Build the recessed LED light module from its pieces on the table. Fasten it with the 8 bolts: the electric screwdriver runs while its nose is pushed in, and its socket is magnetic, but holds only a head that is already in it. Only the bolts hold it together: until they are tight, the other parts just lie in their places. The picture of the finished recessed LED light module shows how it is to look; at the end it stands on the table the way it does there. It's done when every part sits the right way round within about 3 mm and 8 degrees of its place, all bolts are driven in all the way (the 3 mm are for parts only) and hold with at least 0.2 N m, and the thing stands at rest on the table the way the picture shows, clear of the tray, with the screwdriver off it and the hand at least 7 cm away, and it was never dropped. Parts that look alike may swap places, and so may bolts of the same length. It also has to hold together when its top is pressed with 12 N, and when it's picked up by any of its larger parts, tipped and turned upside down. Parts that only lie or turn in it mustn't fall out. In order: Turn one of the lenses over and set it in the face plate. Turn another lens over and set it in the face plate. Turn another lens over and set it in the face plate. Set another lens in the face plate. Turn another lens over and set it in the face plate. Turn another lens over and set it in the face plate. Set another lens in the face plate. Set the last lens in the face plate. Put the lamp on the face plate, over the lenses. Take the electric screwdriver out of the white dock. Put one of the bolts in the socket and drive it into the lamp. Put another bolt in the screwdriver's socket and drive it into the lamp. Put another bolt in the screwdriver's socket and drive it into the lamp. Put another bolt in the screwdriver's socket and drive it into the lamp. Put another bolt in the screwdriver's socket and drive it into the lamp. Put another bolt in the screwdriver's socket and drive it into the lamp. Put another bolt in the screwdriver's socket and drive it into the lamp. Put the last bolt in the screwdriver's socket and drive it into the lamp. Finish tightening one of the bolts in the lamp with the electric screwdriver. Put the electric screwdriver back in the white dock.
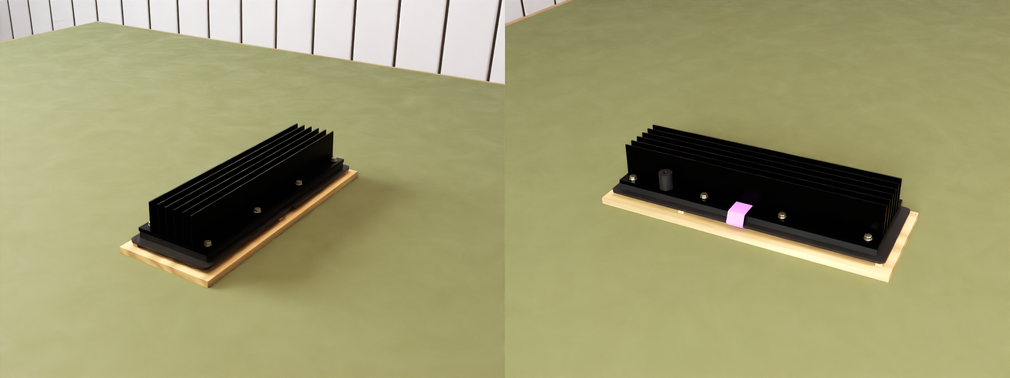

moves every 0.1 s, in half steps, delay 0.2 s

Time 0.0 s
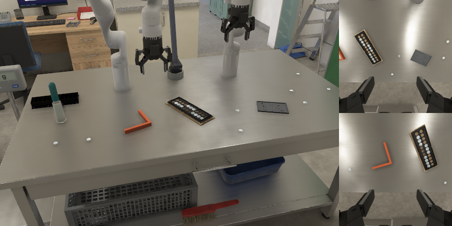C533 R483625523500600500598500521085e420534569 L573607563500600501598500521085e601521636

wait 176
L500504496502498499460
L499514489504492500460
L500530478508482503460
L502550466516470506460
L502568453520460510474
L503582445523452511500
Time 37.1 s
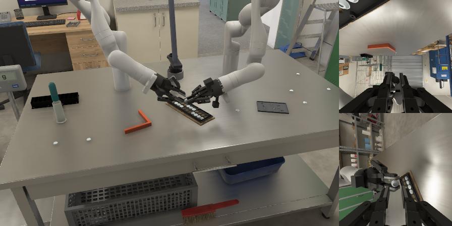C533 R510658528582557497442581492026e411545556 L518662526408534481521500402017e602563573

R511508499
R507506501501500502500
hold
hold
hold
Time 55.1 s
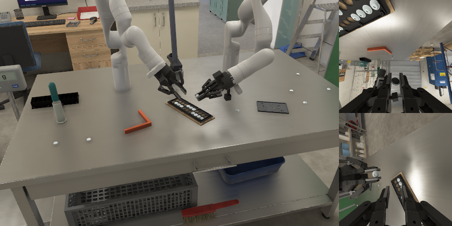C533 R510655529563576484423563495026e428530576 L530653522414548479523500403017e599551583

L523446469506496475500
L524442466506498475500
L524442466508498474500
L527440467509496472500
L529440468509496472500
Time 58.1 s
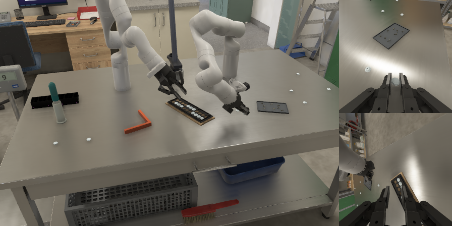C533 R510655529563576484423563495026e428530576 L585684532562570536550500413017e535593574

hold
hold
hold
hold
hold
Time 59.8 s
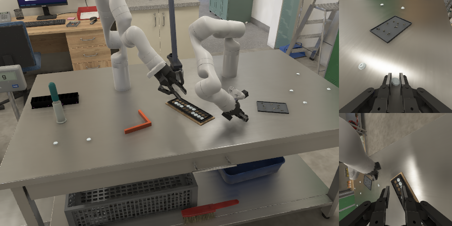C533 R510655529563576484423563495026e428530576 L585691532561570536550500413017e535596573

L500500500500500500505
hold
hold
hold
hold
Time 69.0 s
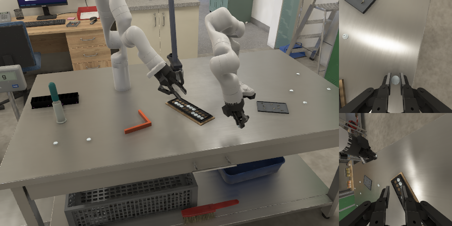C533 R510655529563576484423563495026e428530576 L571678499525596512543500410018e559586566

L454478449474508557500
L456478477476508556500
R502494499501498497500 L455480504478508552500
R502488499501496493500 L458480524481508549500
R503480496502494490500 L461480539482506546500
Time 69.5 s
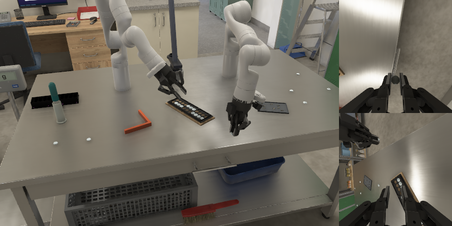C533 R510655529563576484423563495026e428530576 L561674485483598494536501407018e574576566

R508474498507490486500 L467482551486506544500e600446534
R509464496507486481500 L469484561488506544500e623462530
R509468496509482478500 L470484567488506541500e627476530
R511478495512480474500 L465482572489506538500
R513492494515478471500 L467482575491506537500
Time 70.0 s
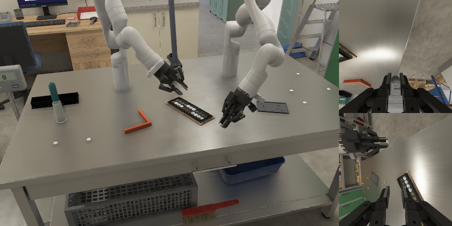C533 R511649529571569491430571492026e424531574 L552670495445582483530501405018e597561574

R516510492514478469500 L470484576491506537500
R525534497515480471500 L472484580490506536500e607524520
R536552501516482473500 L471484583492508535500e620542520
R546548504511488481500 L471484583493506537500
R551538509505494491500 L476486576492506535500
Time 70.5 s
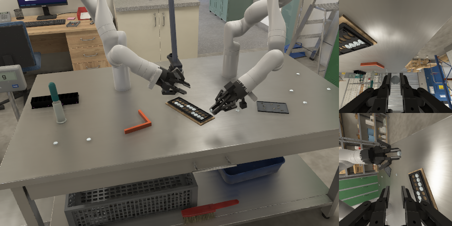C533 R516651527586548514453588490026e416551549 L543665516420556480525500403018e629563582

R543520511 L479490559493504528500
R523514507 L486492536497504517500
L491494518500502509500
R504502503
hold
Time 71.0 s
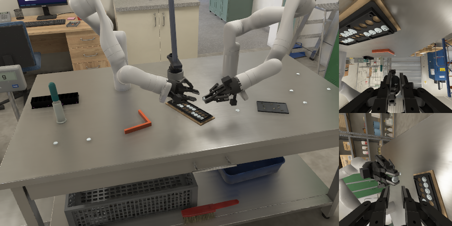C533 R525658529589542520459591491026e418559541 L538662530409536480521500402018e645573584

R498500501500500500500
hold
R500500500
hold
hold
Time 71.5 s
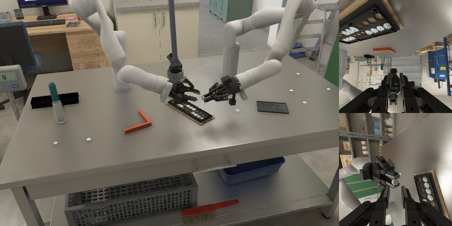C533 R526658529589542520459591491026e419559541 L538661530408535480521501402018e646574584

hold
R505504502
R512506503
R521508508
R525508506
R520508506
R514506502
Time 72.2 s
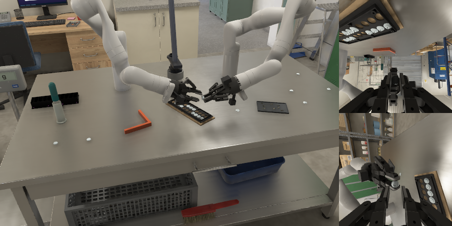C533 R529659530589542520459591491026e420561540 L538661530408535480521501402018e645574584

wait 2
R500500500
hold
R500500500500500500495
hold
R500500500500500500493
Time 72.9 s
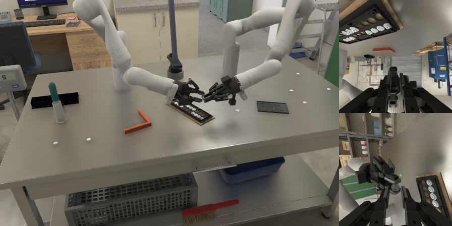C533 R532660530589542520459591491026e422562539 L538661530408535480521501402018e646574584

hold
R500500500500500500496
hold
R500500500500500500495
hold
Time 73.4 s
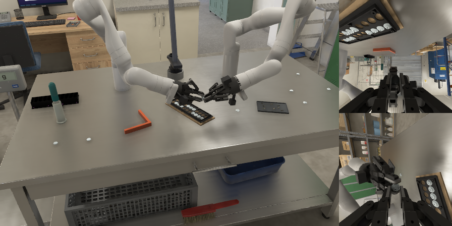C533 R532660530589542520459591491018e422562539 L538661530408535480521501402018e646574584

hold
hold
hold
hold
L500500500500500500515
L500500500500500500508
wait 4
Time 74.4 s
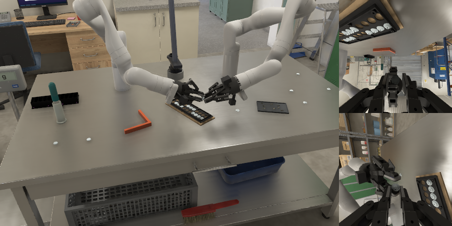C533 R532660530589542520459591491017e422562539 L538661530408535480521501402034e646574584

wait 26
R491498500 L509504500
R479494499 L520510504
R453496500498494510500 L544518512502498495500
R433500508495486518500 L562526524503496488500
R415508516493480528500 L583524531505492478500
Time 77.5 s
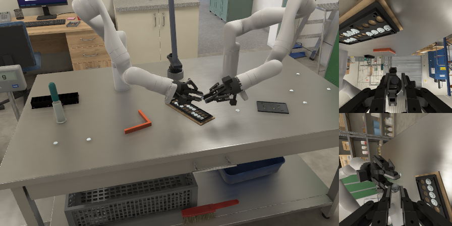C533 R528660530588542520458591491017e420559541 L540663531409535480521501402026e647574586

R401516525489474534500 L591524538510488469500
R397520531487472537500 L596516543511486462500
R400526532484470541500 L595514550513486458500
R418528541481466544500 L591510552517484456500
R438526547476464547500 L588512555519484456500
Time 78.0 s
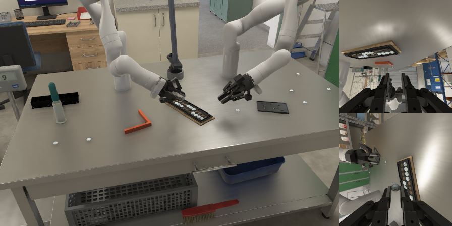C533 R507662535572563529442578476017e423548551 L560668539420555476529501404026e646559597

R471526556471464547500 L588512555519484456500
R501526562468464544500 L593510556520484457500
R530522563470466539500 L587510552520486459500
R551516560471472532500 L582510547520488462500
R562516557473476526500 L576510544520488464500
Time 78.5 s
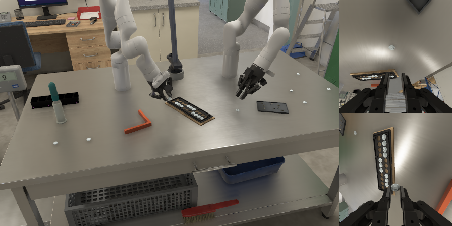C533 R495669548534590529431544443017e441536567 L584671554450584477544501410026e625536611

R566520555474476524500 L576508544521488466500
R565526553473478522500 L572508543521488466500
R556536549475480518500 L577508545523486465500
R542546542480484514500 L580508546525486464500
R526546527486488509500 L586510550527486463500
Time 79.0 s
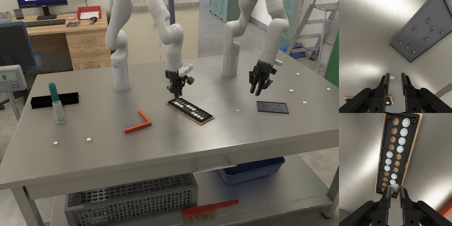C533 R510674562507599511439513422017e465533584 L605674566480597489555501416026e607529614

R513534514 L589510553530486461500
R504520503 L594508557533484462500e446528446
L594506557533484462500
L595506559534484464500
L594504553534484464500
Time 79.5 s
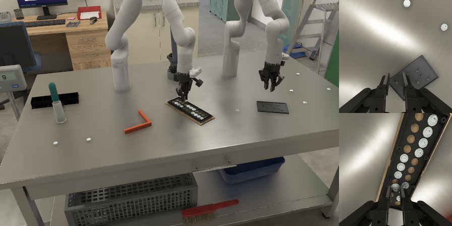C533 R516683568499600501446501416017e479538590 L630676581514598514568502426026e590534604

R500500500 L596508554536484465500
L593514556537486467500
L587520556536486469500
L576524548532488474500
L554528534522492481500
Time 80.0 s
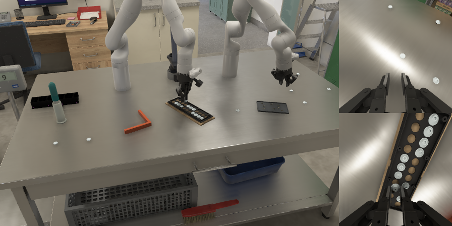C533 R516683568499600501446501416017e479538590 L654678596535582546578501437026e584553581

L527528516511496490500
L509522500
L502512499
hold
hold
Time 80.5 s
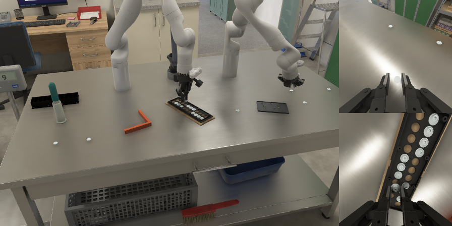C533 R516683568499600501446501416017e479538590 L664684602541571558581501442026e584567571

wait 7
R500504500500498500500
R500508500500494500500
R498514501500492500500
R500514500499494498500
R498514501500496500500
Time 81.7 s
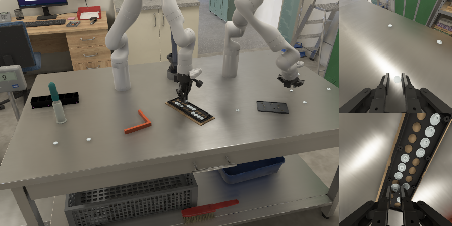C533 R516685568499600501448501415017e480539589 L664685602541571558581501442026e584567571

R500510500
R500506500
hold
hold
hold
